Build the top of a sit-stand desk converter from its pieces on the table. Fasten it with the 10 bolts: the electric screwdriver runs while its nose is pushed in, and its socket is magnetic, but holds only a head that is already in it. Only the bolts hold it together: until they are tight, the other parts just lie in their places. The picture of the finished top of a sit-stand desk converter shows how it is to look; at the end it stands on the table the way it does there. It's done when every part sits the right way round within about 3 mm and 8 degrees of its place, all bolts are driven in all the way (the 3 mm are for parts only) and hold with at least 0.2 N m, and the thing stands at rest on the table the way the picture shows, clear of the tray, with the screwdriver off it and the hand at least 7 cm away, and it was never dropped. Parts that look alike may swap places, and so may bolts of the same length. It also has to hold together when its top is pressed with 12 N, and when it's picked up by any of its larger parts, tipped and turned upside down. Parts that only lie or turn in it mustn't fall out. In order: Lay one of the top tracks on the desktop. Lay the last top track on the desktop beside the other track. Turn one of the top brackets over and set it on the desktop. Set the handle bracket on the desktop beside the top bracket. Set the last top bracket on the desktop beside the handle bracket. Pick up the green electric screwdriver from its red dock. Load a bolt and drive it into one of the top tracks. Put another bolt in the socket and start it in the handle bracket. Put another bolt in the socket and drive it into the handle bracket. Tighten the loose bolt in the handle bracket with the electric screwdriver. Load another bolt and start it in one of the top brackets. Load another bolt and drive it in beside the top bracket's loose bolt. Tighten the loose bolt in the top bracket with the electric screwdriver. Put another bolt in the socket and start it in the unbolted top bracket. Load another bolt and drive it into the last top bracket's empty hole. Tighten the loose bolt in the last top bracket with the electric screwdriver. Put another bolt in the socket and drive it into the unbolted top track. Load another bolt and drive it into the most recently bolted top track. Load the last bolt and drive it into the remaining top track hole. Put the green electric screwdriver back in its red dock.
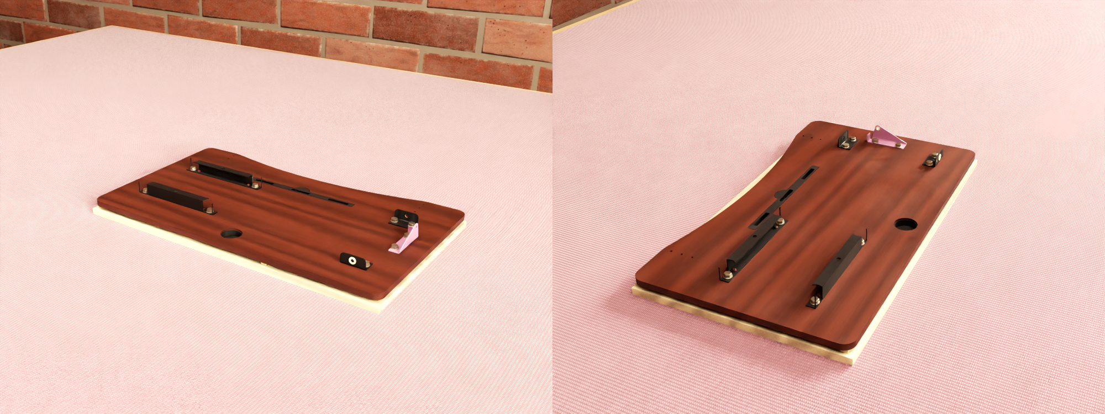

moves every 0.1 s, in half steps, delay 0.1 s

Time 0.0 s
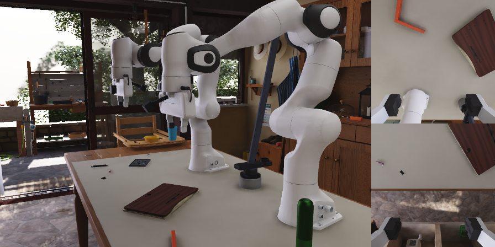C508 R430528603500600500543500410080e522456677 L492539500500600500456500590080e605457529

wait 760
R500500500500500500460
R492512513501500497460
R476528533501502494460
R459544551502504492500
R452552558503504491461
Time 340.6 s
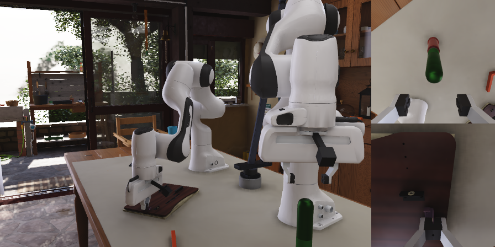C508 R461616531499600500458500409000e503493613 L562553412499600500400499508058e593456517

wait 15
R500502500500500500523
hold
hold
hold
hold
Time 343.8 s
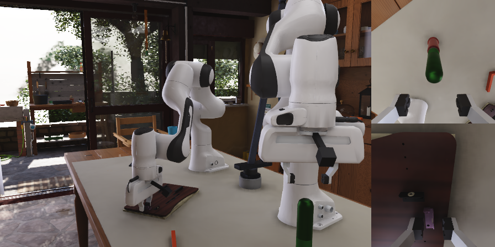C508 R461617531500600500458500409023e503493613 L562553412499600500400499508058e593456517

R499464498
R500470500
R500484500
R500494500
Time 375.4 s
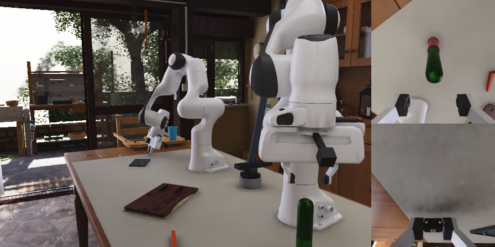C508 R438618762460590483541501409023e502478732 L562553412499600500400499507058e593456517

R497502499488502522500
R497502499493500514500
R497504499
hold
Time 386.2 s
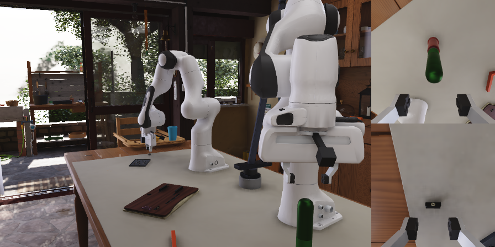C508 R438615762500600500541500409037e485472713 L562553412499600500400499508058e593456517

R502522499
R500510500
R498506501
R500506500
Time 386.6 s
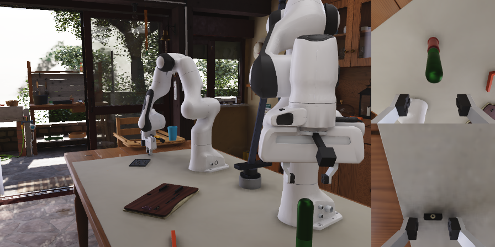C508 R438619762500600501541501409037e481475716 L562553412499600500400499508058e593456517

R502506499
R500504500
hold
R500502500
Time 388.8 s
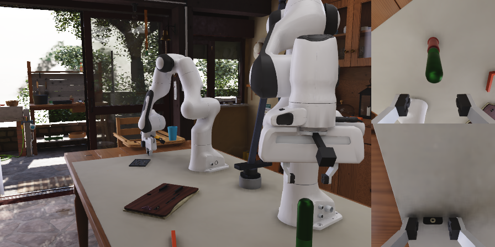C508 R438620762500600501541501409037e481476717 L562553412499600500400499508058e593456517

R500500500500500500497
hold
R500500500500500500497
hold
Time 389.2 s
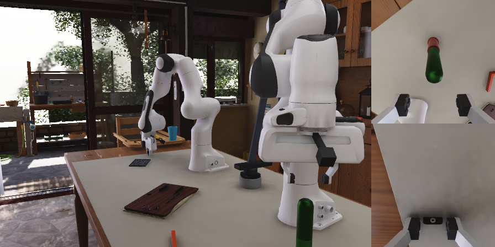C508 R438620762500600501541501409029e481476717 L562553412499600500400499508058e593456517

R500500500500500500497
hold
R500500500500500500497
hold
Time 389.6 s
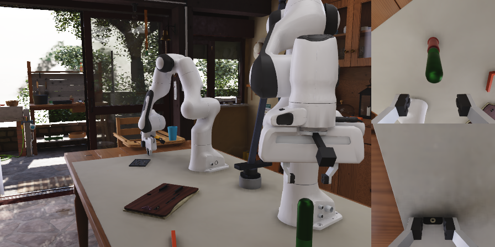C508 R438620762500600501541501409023e481476717 L562553412499600500400499508058e593456517

R500500500500500500497
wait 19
R499496498
R497474495
R493452486500496500500
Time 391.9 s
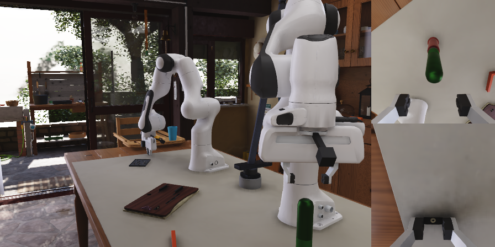C508 R438619761500600501541501409023e482475715 L562553412499600500400499508058e593456517

R479452454500484500500
R465468422499474498500
R457480406499470498500
R457482406500470500500
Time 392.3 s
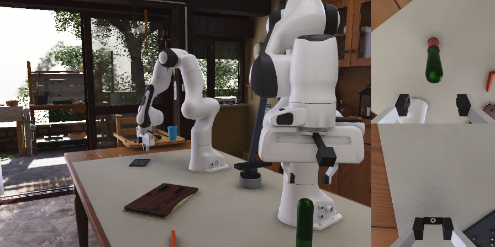C508 R433611750500600501553501415023e485470708 L562553412499600500400499508058e593456517

R458486401498470501500
R459484402498470501500
R463486400499470498500
R469488398499470498500
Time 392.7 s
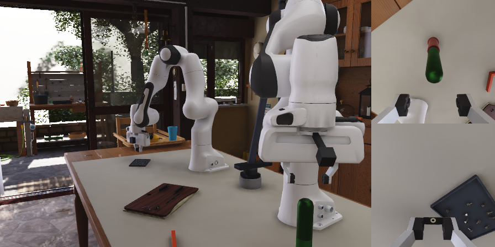C508 R423607726500600501573501431023e485466698 L562553412499600500400499507058e593456517

R478490397500470500500
R482492397498470501500
R488496395498468501500
R494498393498468501500
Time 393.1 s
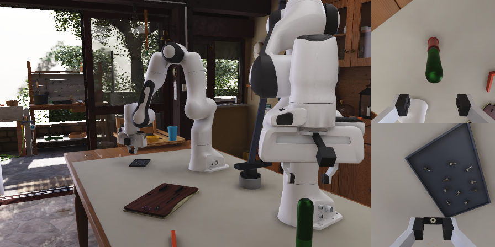C508 R419606704499600501586501450023e486464691 L562553412499600500400499508058e593456517

R502498394500470500500
R504498394500470500500
R504500394497470499500
R504502394497470499500
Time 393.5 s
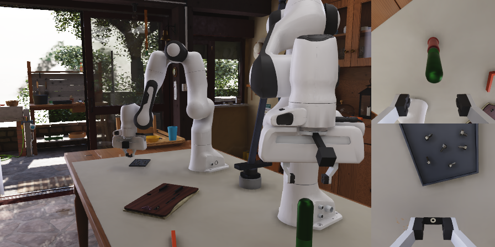C508 R420605681499600500596501471023e486463684 L562553412499600500400499508058e593456517

R506502396500470500500
R506500396500470500500
R504500394498470501500
R506500393498470501500
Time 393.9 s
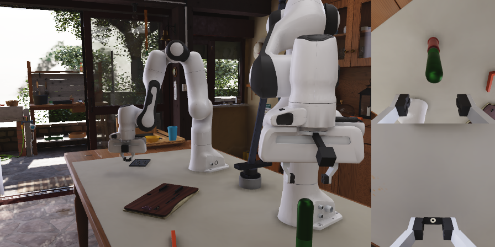C508 R421605658499600500600501493023e485464678 L562553412499600500400499508058e593456517

R506500393499470498500
R504500394499470498500
R504502394498470501500
R506502393498470501500
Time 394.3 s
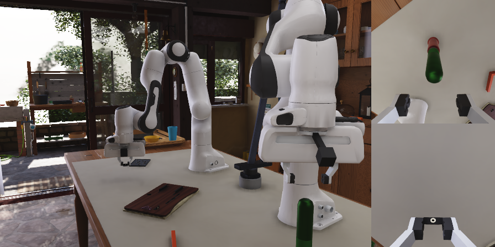C508 R422605635499600500599501515023e482465672 L562553412499600500400499508058e593456517

R504500394498470501500
R504498394498470501500
R507498395500470500500
R507500395500470500500
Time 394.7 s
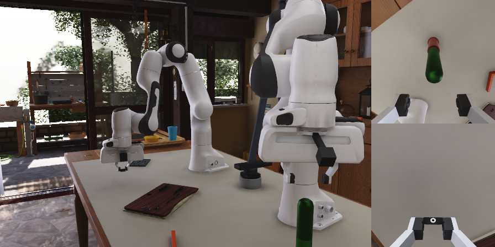C508 R423605612499600500593501537023e477469666 L562553412499600500400499508058e593456517

R510500395498470501500
R513500396498470501500e475524473
R518498397498470501500
R527500399498470501500
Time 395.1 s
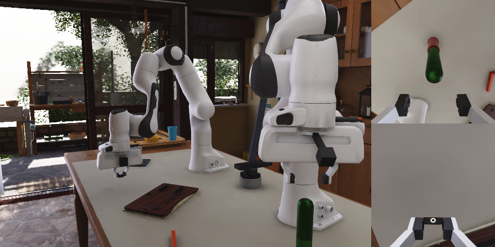C508 R425605592499600500584501555023e473473660 L562553412499600500400499508058e593456517

R534498399498470501500
R539498400500470500500
R546498403500470500500
R551498407498470501500
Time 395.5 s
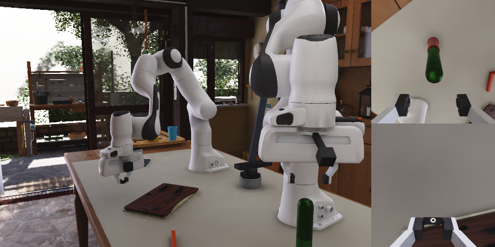C508 R435605568499600500567501574023e470479650 L562553412499600500400499508058e593456517

R553498410498470501500
R553500410498470501500
R553506413498472501500
R548516423500476500500
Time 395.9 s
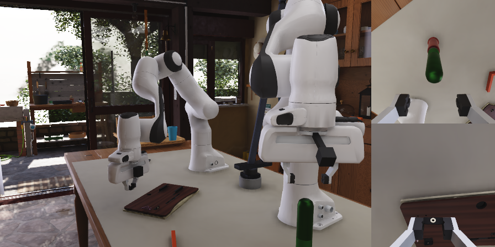C508 R446605549499600499549501587023e470485641 L562553412499600500400499508058e593456517

R529532452500484500500
R511542481
R499530498
R500508500498500501500
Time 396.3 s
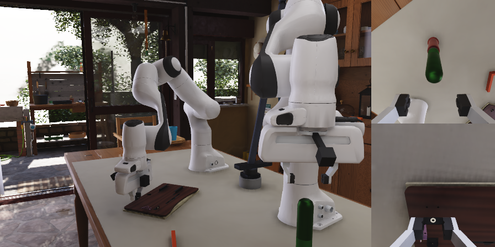C508 R450612542500600499542501591023e469491635 L562553412499600500400499508058e593456517

hold
R500500500
hold
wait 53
R498504501
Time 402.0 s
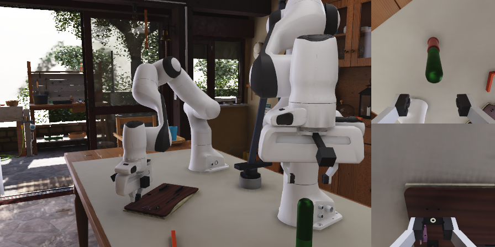C508 R450612542499600499542501591023e468491635 L562553412499600500400499508058e593456517

R497510502501500502500
R497514502
R500516500501500502500
R500514500
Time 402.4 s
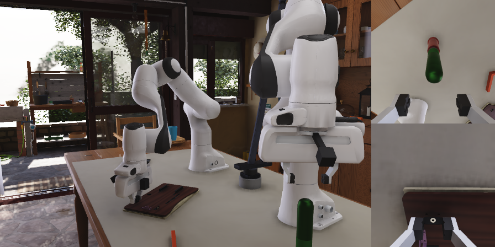C508 R449615542498600500542501591023e468493634 L562553412499600500400499508058e593456517

hold
hold
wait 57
R500502500
R499504498
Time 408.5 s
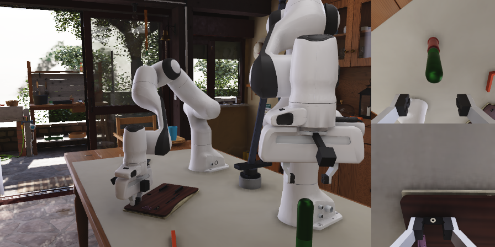C508 R450616542498600500542501591023e468493633 L562553412499600500400499508058e593456517

R499506498
R500504500
hold
hold
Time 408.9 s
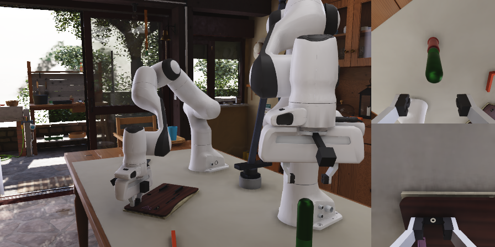C508 R449617542498600500542501591023e468494633 L562553412499600500400499508058e593456517

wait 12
R500502500
hold
hold
hold
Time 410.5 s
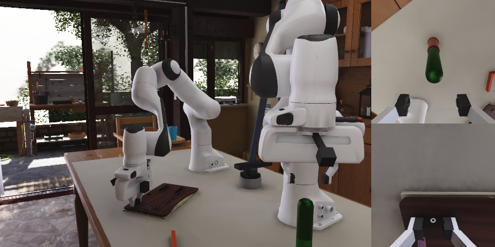C508 R449617542498600500542501591023e468494633 L562553412499600500400499508058e593456517

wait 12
R500500500
R500498500
hold
R502498499
R502500499
R502502499
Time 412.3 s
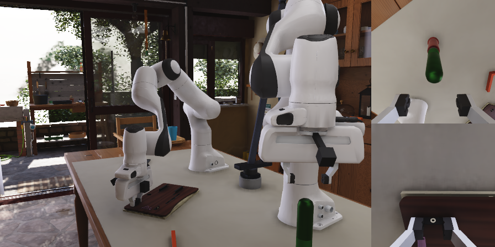C508 R450617542498600500542501591023e468494633 L562553412499600500400499508058e593456517

hold
R500502500
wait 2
Re508496494
hold
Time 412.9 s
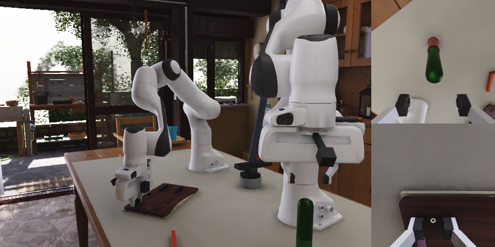C508 R450617542498600500542501591023e468494633 L562553412499600500400499508058e593456517

hold
hold
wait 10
R500502500500500500515
hold
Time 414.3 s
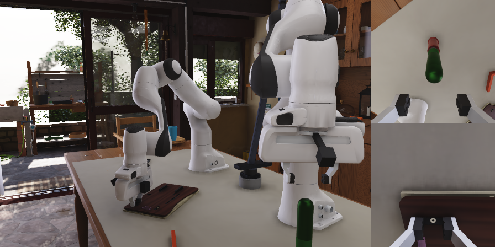C508 R450617542498600500542501591023e469493632 L562553412499600500400499508058e593456517

hold
hold
hold
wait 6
R500496500
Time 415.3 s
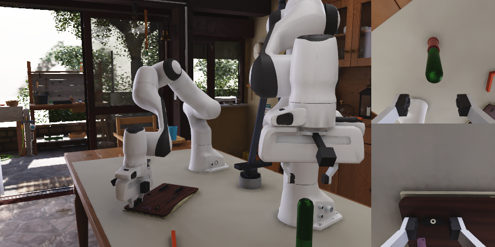C508 R450617542498600500542501591038e469494632 L562553412499600500400499508058e593456517

R500484500
R500470500
R500464500
R500468500
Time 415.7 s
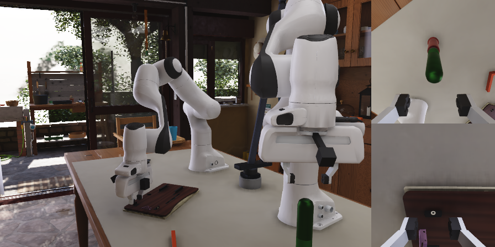C508 R450612542498600500542501591038e470490634 L562553412499600500400499508058e593456517

R500482500
hold
R500500500500500500500
hold
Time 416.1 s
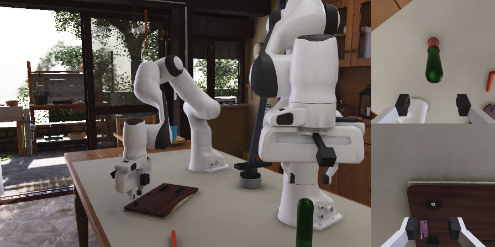C508 R450609542498600499542501591038e471489635 L562553412499600500400499508058e593456517

R500500500
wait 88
R500498500
R494478502500504500500
R486458507500508500497
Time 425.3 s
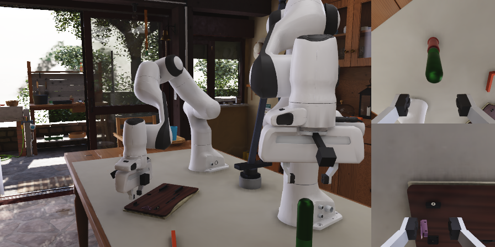C508 R450609542498600499542501591038e471489635 L562553412499600500400499508058e593456517

R469462515500520500500
R455486527500530500500
R445500534500536500497
R444500535499538498500
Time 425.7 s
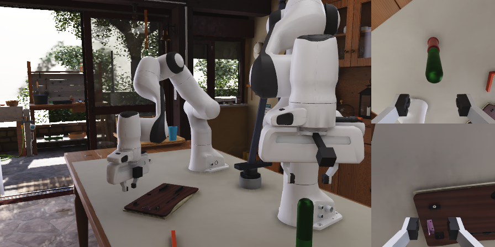C508 R441603547497600500560502580032e471485639 L562553412499600500400499508058e593456517

R444500532499538498497
R444500532500536500500
R444498532500536500497
R444498532498538501500
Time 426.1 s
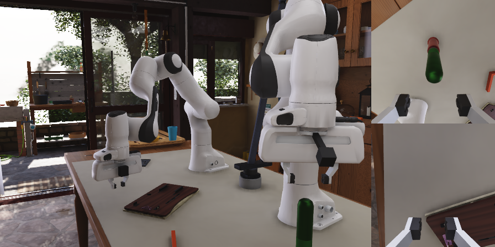C508 R429603554498600500580501560026e469484642 L562553412499600500400499508058e593456517

R446498531498538501497
R447500532500536500500
R444500532500536500497
R444500535500536500500
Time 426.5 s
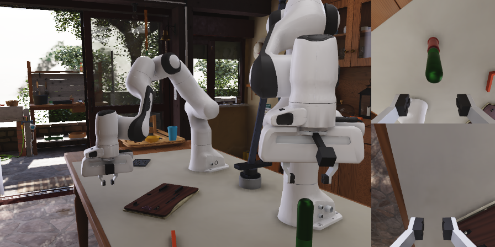C508 R417603561498600500594502535020e468485644 L562553412499600500400499508058e593456517

R448500534500536500497
R451498535500538500500
R456500539500538500497
R461500543501536502500
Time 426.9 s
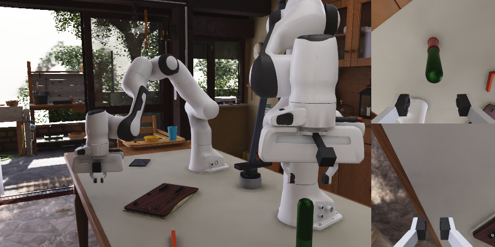C508 R406603569499600500600501507014e466485646 L562553412499600500400499508058e593456517

R469500547501536502497
R475498550498536501500
R480500556498536501500
R488502558500536500500
